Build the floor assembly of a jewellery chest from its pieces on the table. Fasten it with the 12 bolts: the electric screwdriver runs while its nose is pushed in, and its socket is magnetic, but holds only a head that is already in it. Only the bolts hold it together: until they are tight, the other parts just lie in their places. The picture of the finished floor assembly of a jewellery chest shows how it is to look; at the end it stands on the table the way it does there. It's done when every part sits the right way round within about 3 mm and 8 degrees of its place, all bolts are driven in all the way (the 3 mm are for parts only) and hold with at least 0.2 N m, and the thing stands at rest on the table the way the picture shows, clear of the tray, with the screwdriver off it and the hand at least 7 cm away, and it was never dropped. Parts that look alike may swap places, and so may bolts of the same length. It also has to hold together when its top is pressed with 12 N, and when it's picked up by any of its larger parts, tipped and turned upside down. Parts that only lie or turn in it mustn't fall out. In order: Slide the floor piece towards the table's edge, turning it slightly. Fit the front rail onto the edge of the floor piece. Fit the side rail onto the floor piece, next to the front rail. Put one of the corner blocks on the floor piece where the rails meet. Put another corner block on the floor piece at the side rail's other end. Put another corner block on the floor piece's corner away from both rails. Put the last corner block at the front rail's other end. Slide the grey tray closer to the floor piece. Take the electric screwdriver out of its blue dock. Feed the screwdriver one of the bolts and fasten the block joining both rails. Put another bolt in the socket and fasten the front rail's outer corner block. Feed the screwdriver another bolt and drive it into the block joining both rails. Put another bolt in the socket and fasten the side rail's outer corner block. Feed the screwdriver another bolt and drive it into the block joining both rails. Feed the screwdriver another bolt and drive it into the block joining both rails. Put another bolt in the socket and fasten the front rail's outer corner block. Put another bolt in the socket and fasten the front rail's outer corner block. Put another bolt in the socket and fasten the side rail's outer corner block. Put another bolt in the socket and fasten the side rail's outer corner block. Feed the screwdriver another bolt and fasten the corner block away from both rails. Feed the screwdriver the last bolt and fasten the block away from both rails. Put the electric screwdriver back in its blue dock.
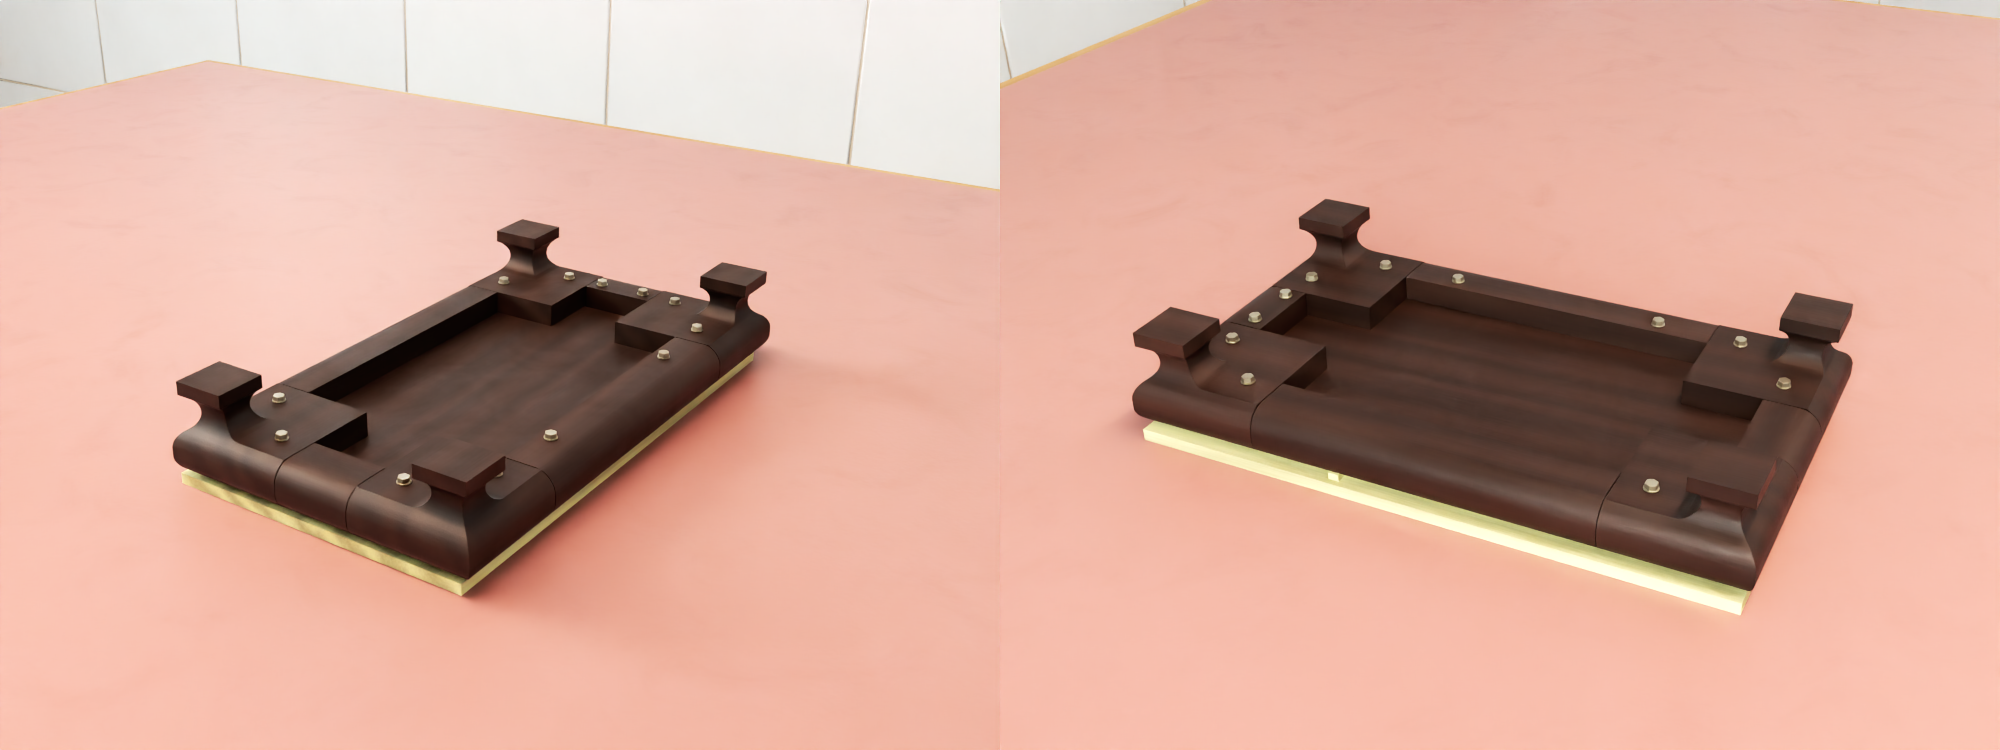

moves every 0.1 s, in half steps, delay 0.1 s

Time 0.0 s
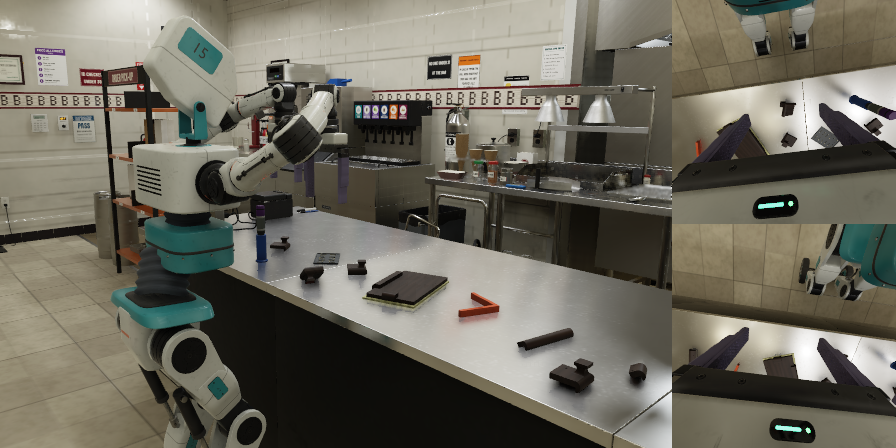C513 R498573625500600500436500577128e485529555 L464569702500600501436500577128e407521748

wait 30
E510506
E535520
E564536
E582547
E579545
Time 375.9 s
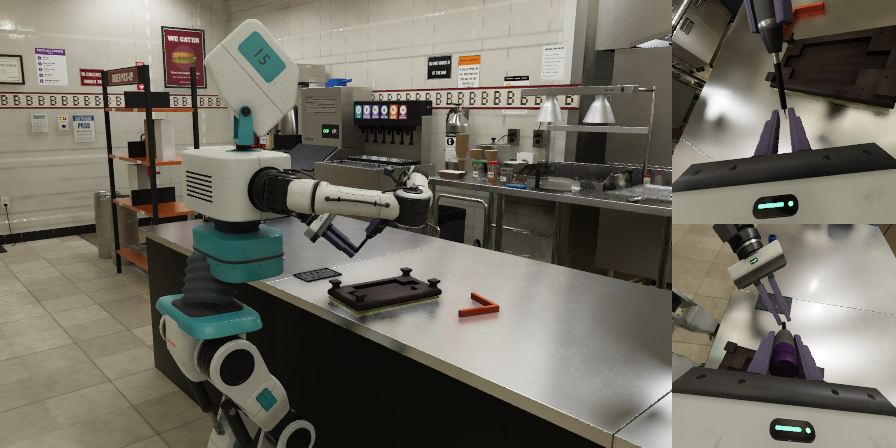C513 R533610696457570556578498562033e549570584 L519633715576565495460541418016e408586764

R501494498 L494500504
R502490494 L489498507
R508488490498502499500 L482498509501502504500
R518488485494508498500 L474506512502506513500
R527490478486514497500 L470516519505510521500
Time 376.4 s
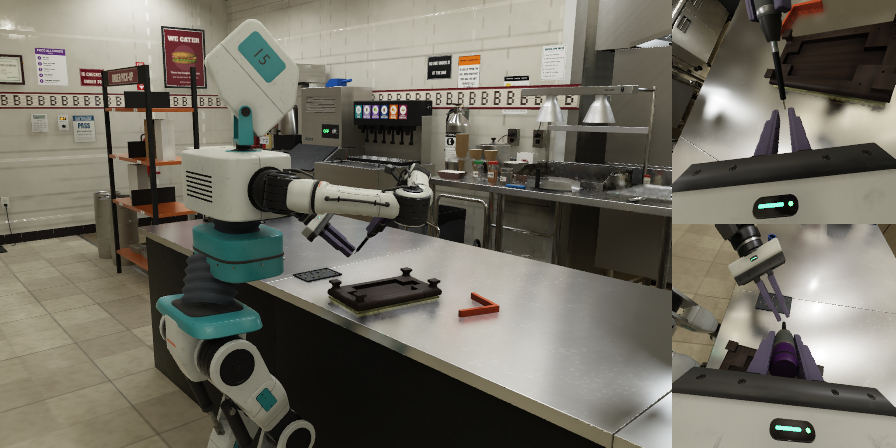C513 R534608695458571556579499561033e549570583 L516633717574567495458540419016e406585765

R534494470479522495500 L465526528508512530500
R541496468473528493500 L459532532512516538496
R544498465467532492500 L456536535512520544500
R545500463465534492500 L455538537511520546500
R545500463465536492500 L453536538511520546500e539470499
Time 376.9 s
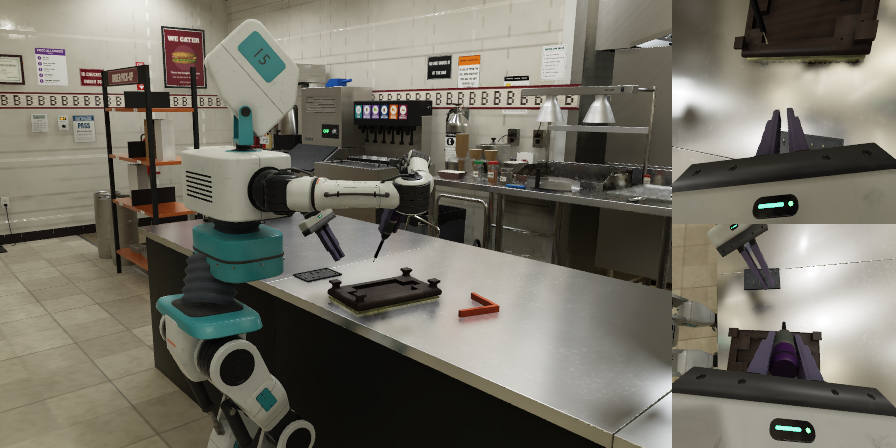C513 R545607686475586545592506539033e549562582 L506641725547588493435529430012e407575767

R546500461463536491500 L451534536513520547500
R546500461463536491500 L454534535514518545500
R545500463465534490500 L460534530511516540500
R542500464465534490500 L465532526508514530500
R535502466469530491500 L474528519507510522500
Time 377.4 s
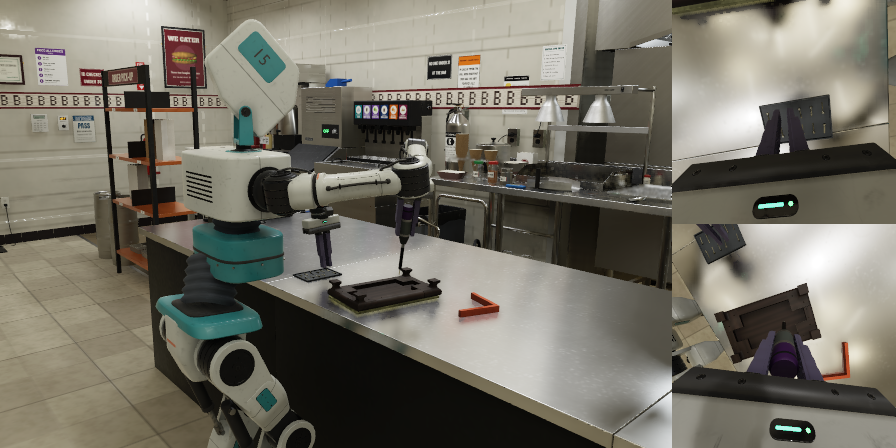C513 R557608675494598518600506504033e550553589 L494650735508600498417506445012e419571766

R528510474475524493500 L485524512504506512500
R519516481484516497500 L494518504502502507500
R510516489492508497500 L497508501
R505512493496504499500
hold
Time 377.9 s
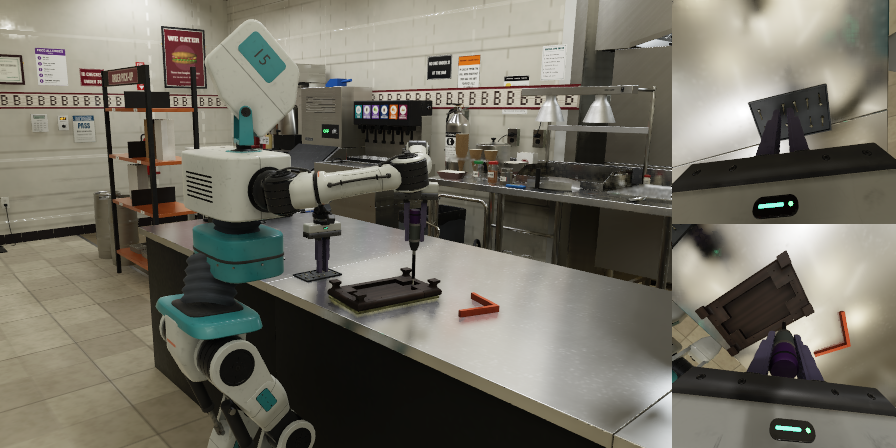C513 R563611669500600501599500486033e549551596 L491655737499600500414499449012e423572764

hold
hold
hold
hold
hold
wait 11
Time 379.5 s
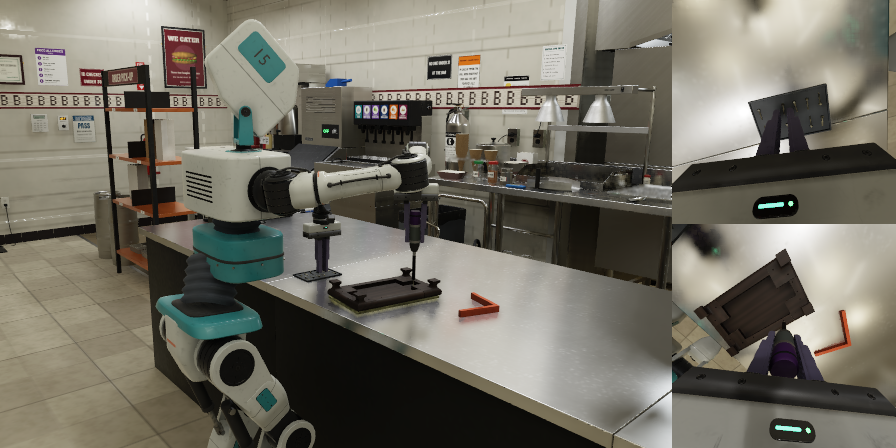C513 R563612669500600501599500486033e550551596 L491655737499600501414500448012e423572764

hold
hold
hold
hold
hold
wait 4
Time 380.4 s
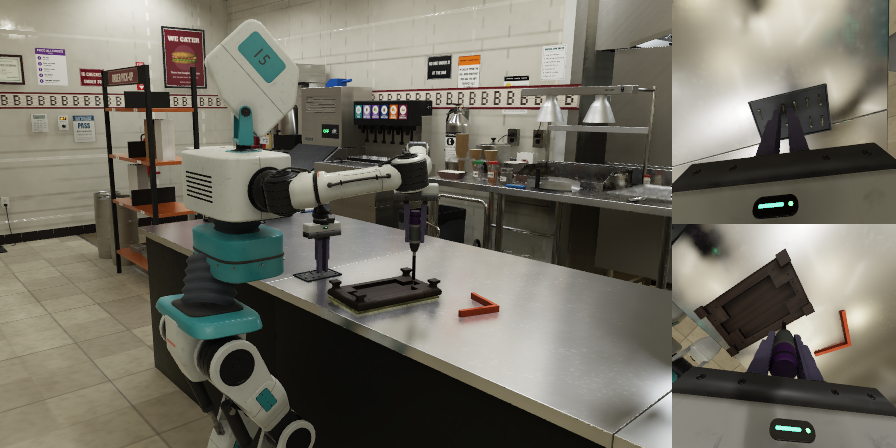C513 R563612669500600501599500486033e550551596 L491655737499600501414500448012e423572764

hold
hold
hold
hold
hold
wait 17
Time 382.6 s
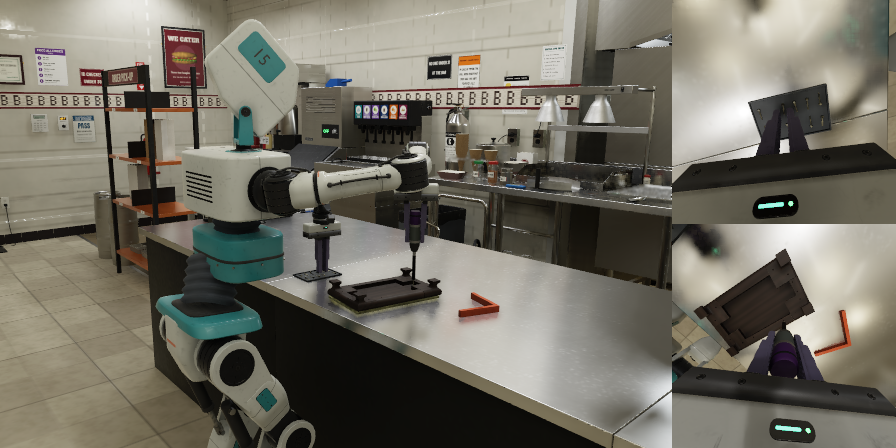C513 R563612669500600501599500486033e550551596 L491655737499600501414500448012e423572764

hold
hold
hold
hold
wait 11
R500502500 L500502500
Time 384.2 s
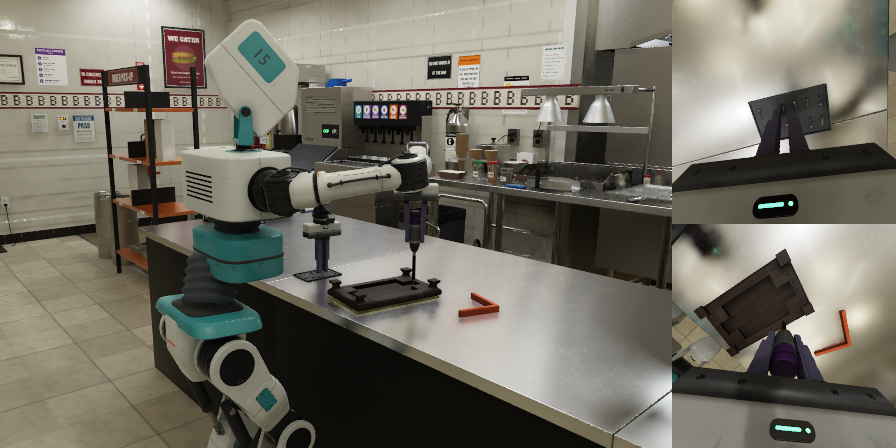C513 R563612669500600501599500486033e550551596 L491655737499600501414500448012e423572764

R498506499 L500504500
R498508499 L500508500
R498510499 L500508500
R498512499 L500508500
R498510499 L500508500
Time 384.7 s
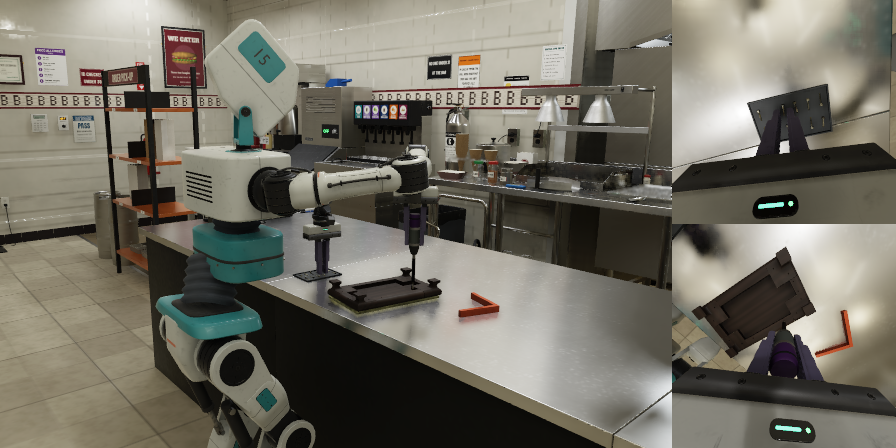C513 R563614669500600501599500486033e550552596 L491656737499600501414500448012e423572764

R498508499 L500508500500502500500
R498508499 L500506500500502500488
L500504500
R500504500
R500502500
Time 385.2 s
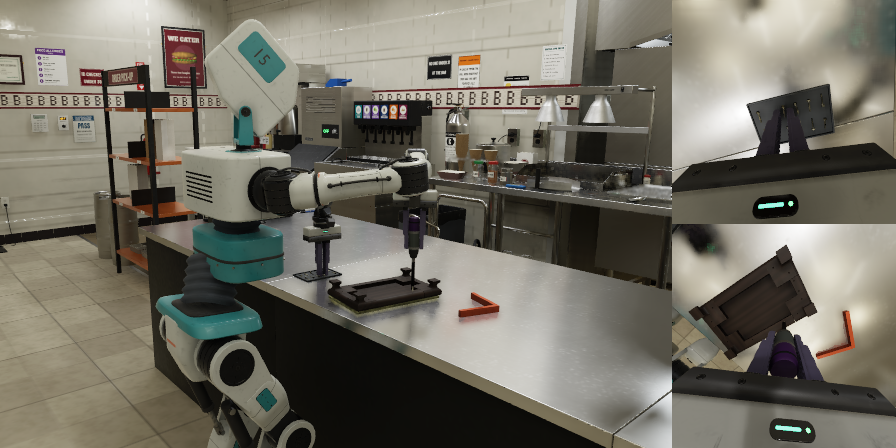C513 R563617669500600501599500486033e550554595 L491658737499600501414500449012e423573764

hold
hold
hold
hold
hold
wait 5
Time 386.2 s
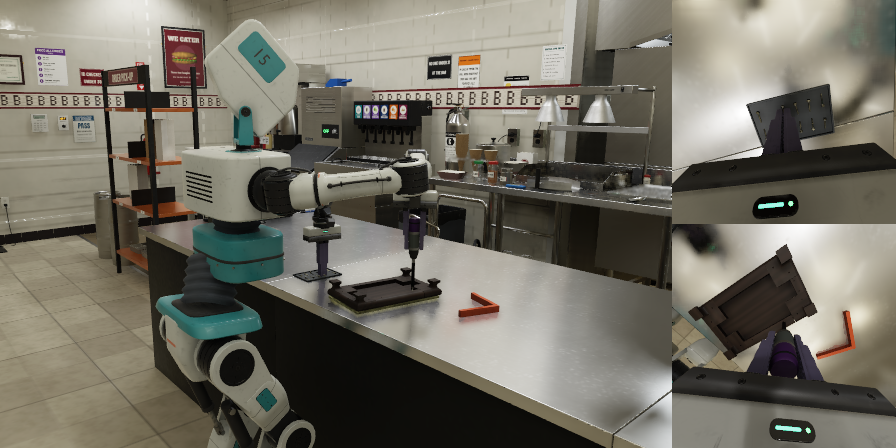C513 R563617669500600501599500486033e550554595 L491658737499600501414500449002e423573764

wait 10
L500494500501500498500
R499500502 L503486499
R500504500 L508476494498496493500
R500506500 L515468488496494488500
R500506500e500496500 L523468483494492481500
R501508498 L529470476493488476500
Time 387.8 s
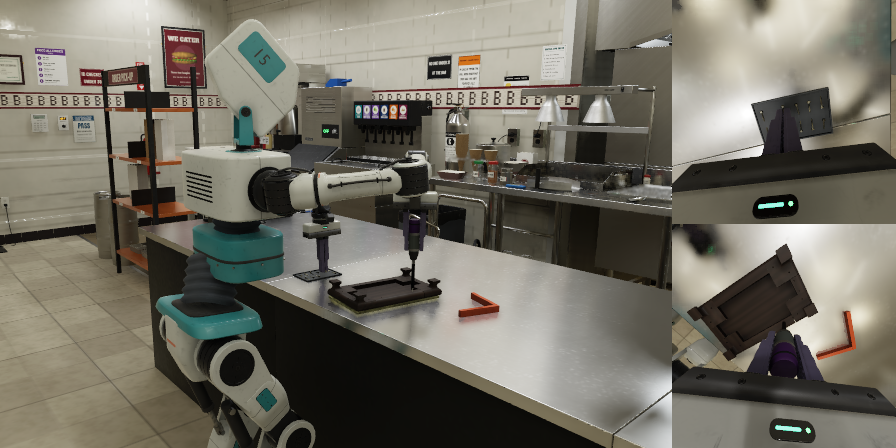C513 R563618669500600501599501486033e550554595 L493653736505600500415504447002e421572765

R501508498 L535474474491486471500
R501510498 L538474471490486469500
R500514500 L540474472490486467500
R500514500 L539476473490486467500
R500512500 L539476473490486467500
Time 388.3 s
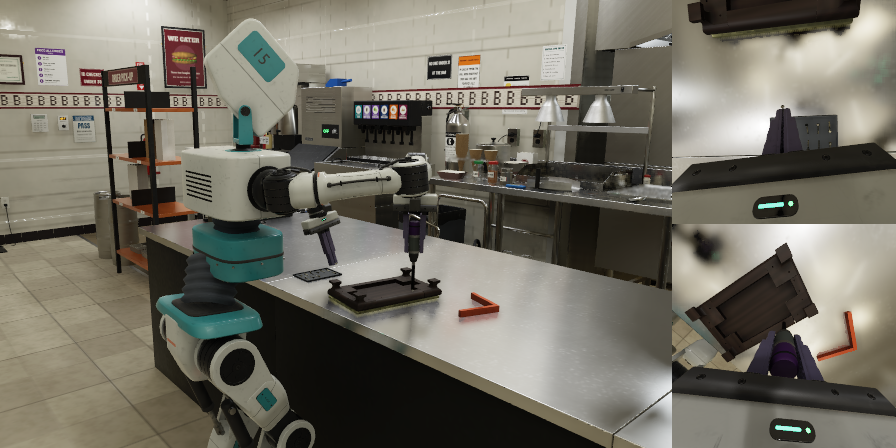C513 R563620669500600501599500486033e550554595 L502646728531595494426521436002e414573766

L540474472490486467500
L540474470490486467500
R500510500 L540474472490486467500
L538474475492486468500e492524497
L536474477492486470500
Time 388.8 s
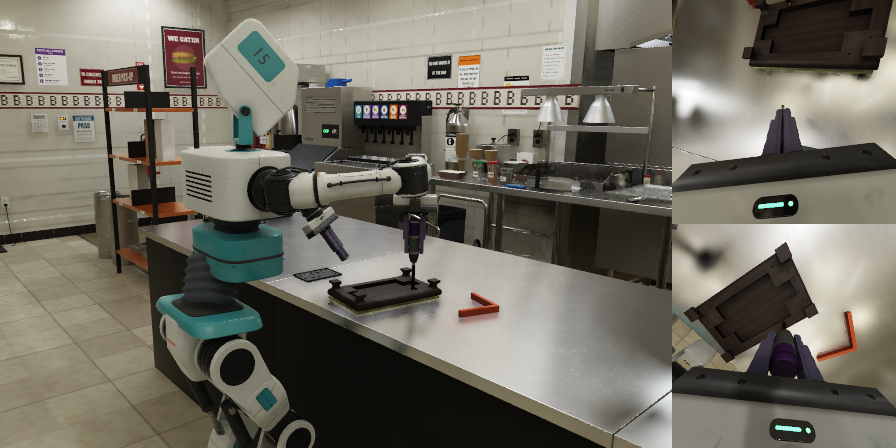C513 R563620669500600501599500486033e550554595 L513639721560580493444535425002e409578766

L530478481492490474500
L522484486496492482500
L512490491498496489500
hold
R498510499
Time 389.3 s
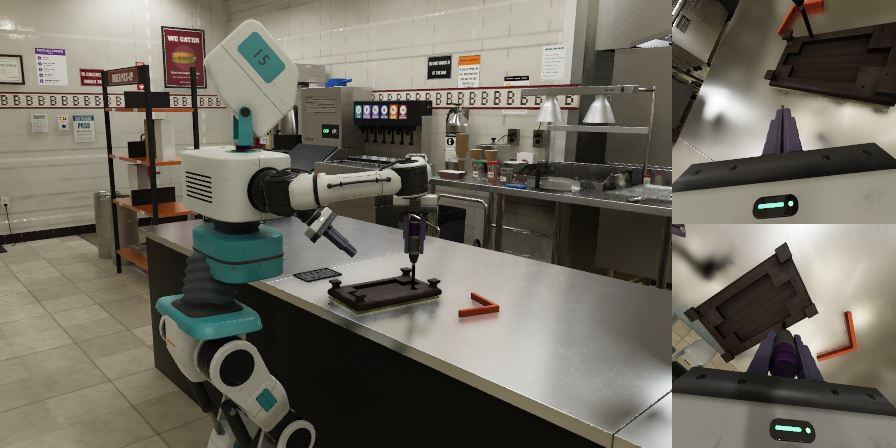C513 R563620669500600501599500486033e550555595 L520633716575565495459541418002e409585765

L500502500
hold
hold
hold
R500510500
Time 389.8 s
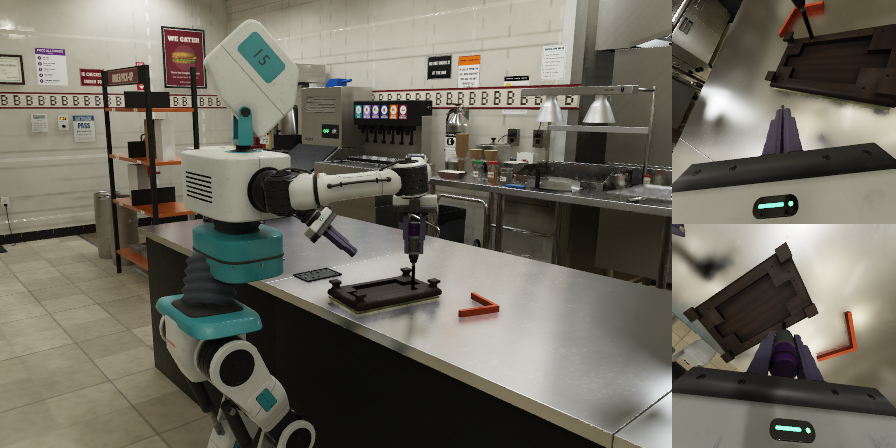C513 R563621669500600501599500486033e550555595 L520633716576565495459541418002e409585765

hold
R498510499
hold
hold
R500510500
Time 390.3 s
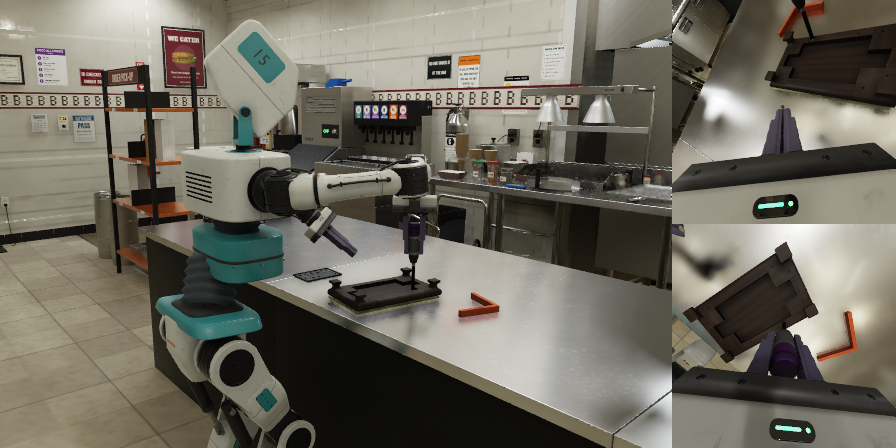C513 R563621669500600501599500486033e550555595 L520633716576565495459541418002e409585765

hold
hold
hold
R500510500
hold
